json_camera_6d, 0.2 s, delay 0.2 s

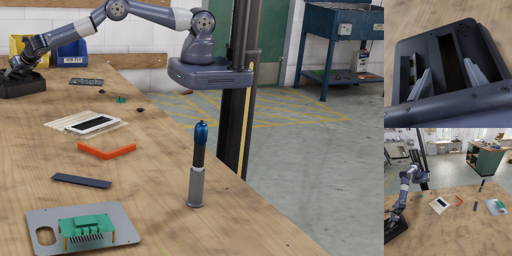R -749 -229 2274, -65 44 62, 59 -23 77, 60. Base. Camera 664, 8 -94 -33
{"arm": {"position": [-0.749, -0.229, 2.274], "rotation": [-0.481, -0.870, 0.111, 0.590, -0.228, 0.774], "gripper": 0.060}, "base": [0.000, 0.000, 0.000]}

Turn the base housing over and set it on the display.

{"arm": {"position": [-0.749, -0.238, 2.270], "rotation": [-0.480, -0.870, 0.111, 0.591, -0.227, 0.774], "gripper": 0.050}, "base": [0.000, 0.000, 0.000]}
